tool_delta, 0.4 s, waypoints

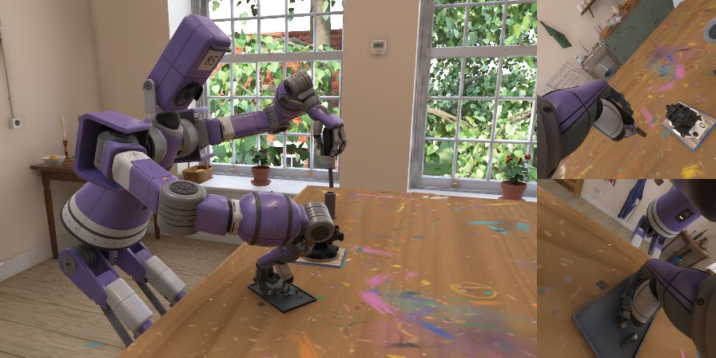R 5 498 932, 1 100 0, -86 1 52, 0, tips 18 39 105, 19 55 106, 6 43 72, -10 40 64. L 175 208 1252, 5 100 5, -82 1 57, 20, tips 16 -29 124, 24 -63 125, 3 -65 124, -10 -44 56. Base. Camera 1256, 0 22 97, 100 1 0

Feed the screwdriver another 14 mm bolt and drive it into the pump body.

R500500500500500500500t501504498i501496499m500500496r500500496 L500500499500500500482t498471489i499505499m502522488r500501500 B500500500
